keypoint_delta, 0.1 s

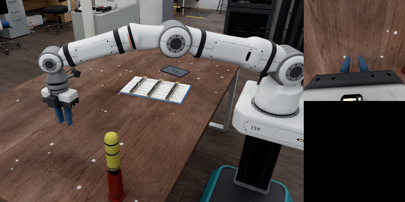R -302 506 728, 0 100 0, 93 0 -37, 26. Base. Camera 603, 0 51 86, 100 0 0

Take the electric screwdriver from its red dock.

R503471494496501501505501500
